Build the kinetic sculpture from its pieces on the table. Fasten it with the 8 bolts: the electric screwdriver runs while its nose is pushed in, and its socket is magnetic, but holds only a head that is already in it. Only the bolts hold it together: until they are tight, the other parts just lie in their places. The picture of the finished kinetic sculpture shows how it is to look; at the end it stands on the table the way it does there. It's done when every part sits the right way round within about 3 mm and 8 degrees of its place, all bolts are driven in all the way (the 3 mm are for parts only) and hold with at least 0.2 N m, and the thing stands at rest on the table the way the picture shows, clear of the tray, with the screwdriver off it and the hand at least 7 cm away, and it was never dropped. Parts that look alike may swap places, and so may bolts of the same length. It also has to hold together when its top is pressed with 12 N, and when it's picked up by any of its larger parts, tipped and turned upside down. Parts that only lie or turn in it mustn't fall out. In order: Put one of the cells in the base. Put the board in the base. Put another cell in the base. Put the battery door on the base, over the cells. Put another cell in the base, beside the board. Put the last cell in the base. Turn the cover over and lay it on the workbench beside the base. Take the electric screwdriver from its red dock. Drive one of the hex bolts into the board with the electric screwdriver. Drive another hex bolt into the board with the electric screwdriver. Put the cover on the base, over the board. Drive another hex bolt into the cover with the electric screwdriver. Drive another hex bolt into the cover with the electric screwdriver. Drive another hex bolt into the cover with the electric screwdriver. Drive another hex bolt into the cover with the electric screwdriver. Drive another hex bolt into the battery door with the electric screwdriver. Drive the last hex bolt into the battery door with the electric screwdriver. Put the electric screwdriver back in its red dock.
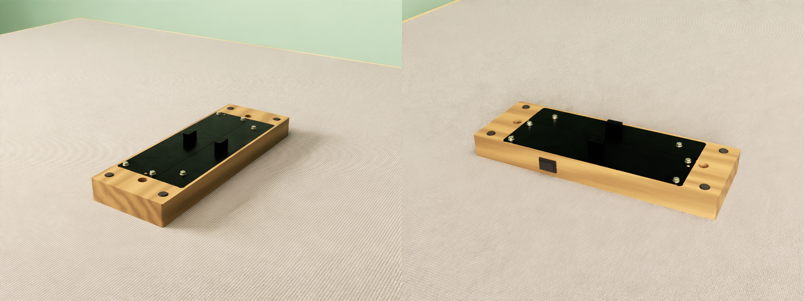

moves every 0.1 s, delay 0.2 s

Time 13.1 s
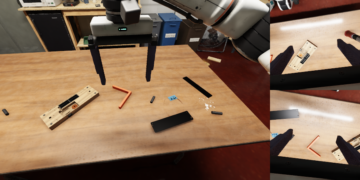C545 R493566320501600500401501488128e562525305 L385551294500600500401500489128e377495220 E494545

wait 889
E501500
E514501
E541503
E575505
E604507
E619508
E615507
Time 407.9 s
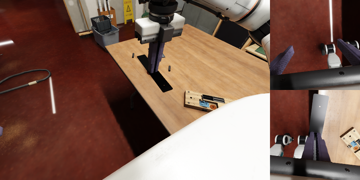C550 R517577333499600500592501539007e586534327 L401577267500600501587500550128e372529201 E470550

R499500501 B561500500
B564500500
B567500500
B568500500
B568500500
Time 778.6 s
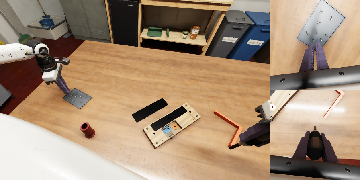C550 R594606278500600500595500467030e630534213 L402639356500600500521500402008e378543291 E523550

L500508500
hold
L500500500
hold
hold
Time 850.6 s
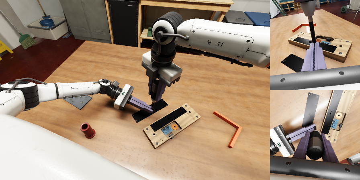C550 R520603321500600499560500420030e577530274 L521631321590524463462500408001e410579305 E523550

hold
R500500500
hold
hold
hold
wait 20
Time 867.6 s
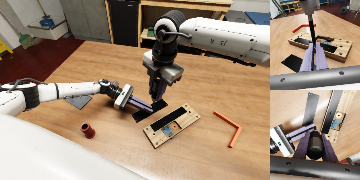C550 R521601320500600500560500420030e579528273 L522631321590523463462500408006e410579305 E523550

R521502466 L505502489503501508500
R521506462 L508504480505501514500
R517511465 L511507469508500521500
R512517473 L511510466510500523500
R506523485 L509513474508500518500e515466522
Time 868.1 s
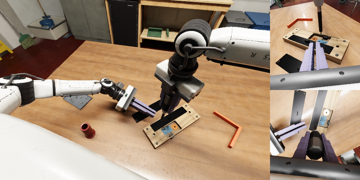C550 R531603303500600501560501420030e595528265 L525633313583544464461499408006e407571308 E523550

R502525495 L505516484505500512500
R500520499 L502515492
R500512500 L500511497
R500504501 L500507500
L500505501
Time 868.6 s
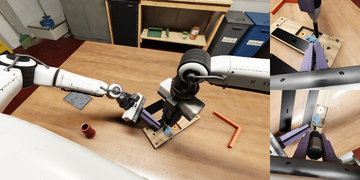C550 R533615299500600500560500420030e597533264 L528641305573561469461500408006e413563315 E523550

hold
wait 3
R500499500
hold
hold
hold
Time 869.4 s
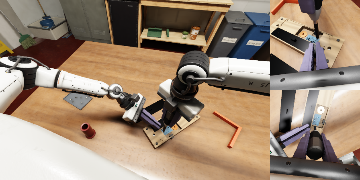C550 R533615300500600500560500420030e597534264 L528641305573561469461500408006e413564315 E523550

hold
hold
hold
hold
hold
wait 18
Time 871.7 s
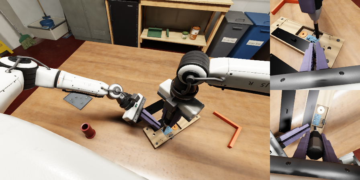C550 R533615300500600500560500420030e597534264 L528641305573561469461500408006e413564315 E523550

hold
hold
hold
hold
hold
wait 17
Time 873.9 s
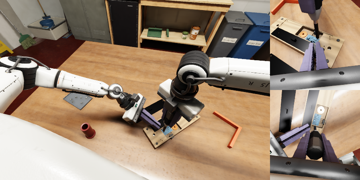C550 R533615300500600500560500420030e597534264 L528641305573561469461500408006e413564315 E523550

hold
hold
hold
hold
hold
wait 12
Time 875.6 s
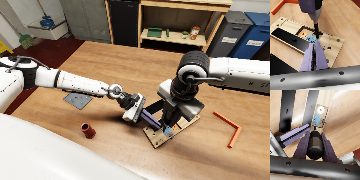C550 R533615300500600500560500420030e597534264 L528641305573561469461500408006e413564315 E523550

hold
R500500500
R501504501
R503509501
R503510501
R503509501
R502506501
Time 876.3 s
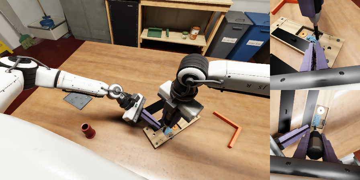C550 R533618300500600500560500420030e598535264 L528641305573561469461500408006e413564315 E523550

R501503500
R500502500
R500503500
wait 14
R499502500
R499501501
hold
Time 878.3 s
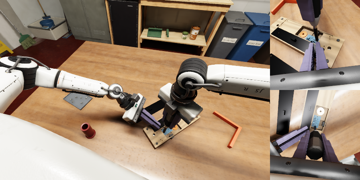C550 R534620300500600500560500420030e598536264 L528641305573561469461500408006e413564315 E523550

R499501502
hold
hold
hold
R501500500
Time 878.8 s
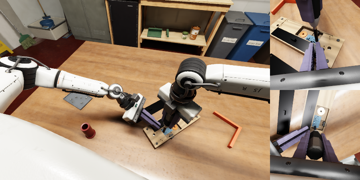C550 R534620300500600500560500420030e597537264 L528641305573561469461500408006e413564315 E523550

hold
hold
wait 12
R500500500
R500501499
R500502499
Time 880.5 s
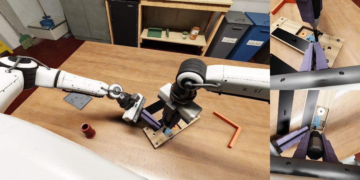C550 R534620300500600500560500420030e598537264 L528641305573561469461500408006e413564315 E523550

R500503500
R500504500
R500506500
R500507500
R501507500
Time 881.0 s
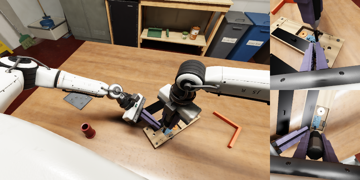C550 R534621300500600500560500420030e597537264 L528641305573561469461500408006e413564315 E523550

R501507500
R501507500
R500508500
hold
hold
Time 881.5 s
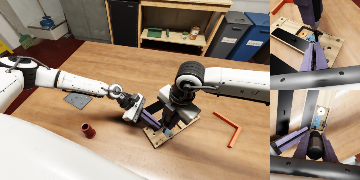C550 R534622300500600500560500420030e597538265 L528641305573561469461500408006e414564315 E523550

hold
hold
hold
hold
hold
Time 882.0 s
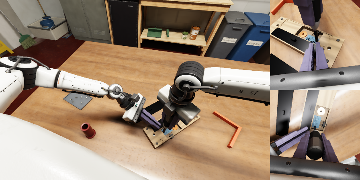C550 R534622300500600500560500420030e597538265 L528641305573561469461500408006e414564315 E523550

hold
hold
hold
hold
hold
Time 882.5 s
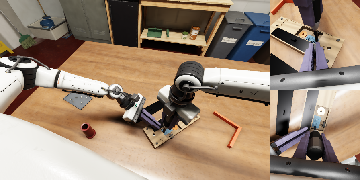C550 R534622300500600500560500420030e597538265 L528641305573561469461500408006e414564315 E523550

hold
hold
hold
hold
hold
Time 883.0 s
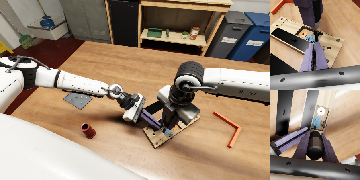C550 R534622300500600500560500420030e597538265 L528641305573561469461500408006e414564315 E523550

hold
hold
hold
hold
hold
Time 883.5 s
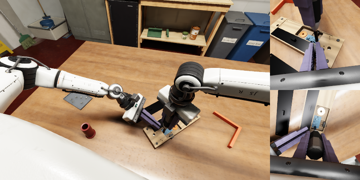C550 R534623300500600500560500420030e597538265 L528641305573561469461500408006e414564315 E523550

hold
hold
hold
hold
hold
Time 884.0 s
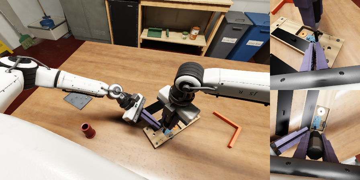C550 R534623300500600500560500420030e597538265 L528641305573561469461500408006e413564315 E523550

hold
hold
hold
hold
hold
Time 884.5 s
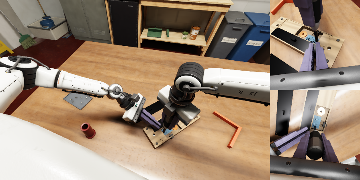C550 R534623300500600500560500420030e597538265 L528641305573561469461500408006e413564315 E523550

hold
hold
hold
hold
hold
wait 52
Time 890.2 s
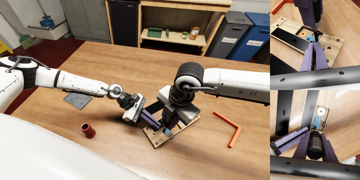C550 R534623300500600500560500420030e597538265 L528641305573561469461500408006e413564315 E523550

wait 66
R501504500
R501502500
R501499500
R500497501
R500494501
R500488501
R500484500 L498504500
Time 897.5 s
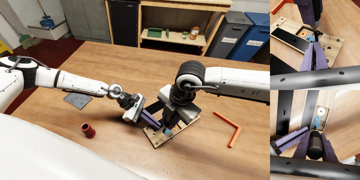C550 R534622300500600500560500420030e597537264 L528640305573561469461500408006e413564315 E523550

R500486499 L496498500
R501490499 L492488502
R501494500 L483473506
L472467511501499502500
L462478517503494508500
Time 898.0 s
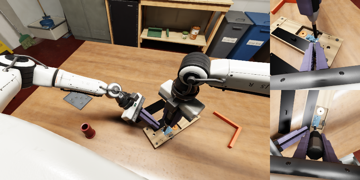C550 R534615300500600500560500420030e598534263 L525637306573561469461500408006e409559314 E523550

L455492522505490515500
L452499524505488519500
L450501524505487521500
L450501524504486521500e486475491
L450500526503484521500
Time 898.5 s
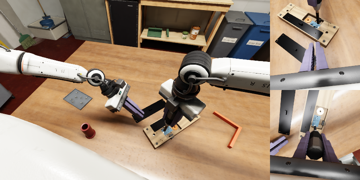C550 R534615300500600500560500420030e598534264 L503629316560578485476500403006e395542309 E523550

L449501526501482520500
L447502524500479519500
L447502521499475517500
L447503520498471515500
L448505521496467513500
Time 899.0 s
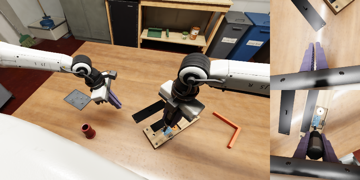C550 R534616300500600500560500420030e598535264 L475630329531595503510500401006e388537303 E523550

L449505522495464510500
L450505523495462508500
L450504523495460507500
L450503522495458506500
L452504520495460504500
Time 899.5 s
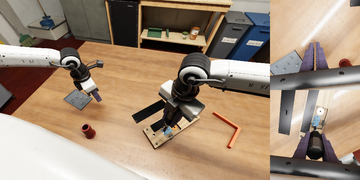C550 R534616300500600500560500420030e598535264 L448632341509599507569499428006e383538297 E523550

L461509516495466503500
L472516511496474502500
L486524506498486501500
L495527502500495501500
L499523500
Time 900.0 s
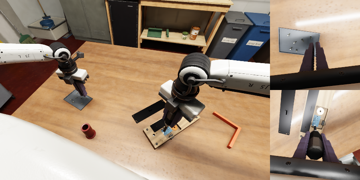C550 R534616300500600500560500420030e598535264 L427638350501600500598499482006e383539298 E523550

L499516499
hold
L500502500
hold
hold
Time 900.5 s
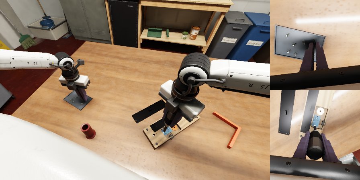C550 R534616300500600500560500420030e598535264 L427647350500600500599500484006e385541300 E523550

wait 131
L500501500
L500506501500502500500
L499510502500503500500
L499509501
L500506501
hold
